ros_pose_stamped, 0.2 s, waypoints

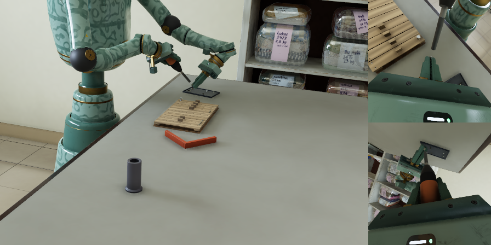R 347 55 179, 39 80 -45, -84 12 -52, 37. L 432 118 69, -52 -45 -72, -65 76 -1, 2. Base. Camera 902 -1881 643, -23 91 -34, 96 27 6
right_pose: {position: {x: 0.3467, y: 0.0548, z: 0.1791}, orientation: {x: -0.649, y: 0.550, z: 0.129, w: 0.510}}
right_gripper: {position: 0.0370}
left_pose: {position: {x: 0.4322, y: 0.1177, z: 0.0688}, orientation: {x: 0.322, y: -0.870, z: 0.132, w: 0.349}}
left_gripper: {position: 0.0023}
base: {forward: 0.0000, left: 0.0000, turn_left: 0.000}

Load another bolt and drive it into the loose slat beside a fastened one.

right_pose: {position: {x: 0.3465, y: 0.0546, z: 0.1798}, orientation: {x: -0.649, y: 0.549, z: 0.129, w: 0.511}}
right_gripper: {position: 0.0002}
left_pose: {position: {x: 0.4319, y: 0.1177, z: 0.0688}, orientation: {x: 0.322, y: -0.870, z: 0.132, w: 0.349}}
left_gripper: {position: 0.0059}
